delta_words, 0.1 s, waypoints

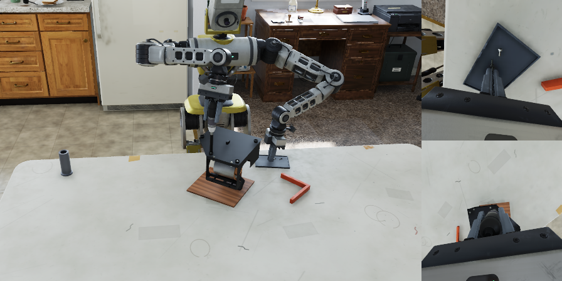R 23 695 1379, -13 95 -30, -92 0 39, 30. L 292 1020 1652, -11 99 -4, 30 0 -96, 2. Base. Camera 1037, 1 49 87, 100 -3 0

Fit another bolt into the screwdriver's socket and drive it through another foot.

R up 2 tipaway 0 close 30 L down 1 tipaway 0 close 1 B500500500
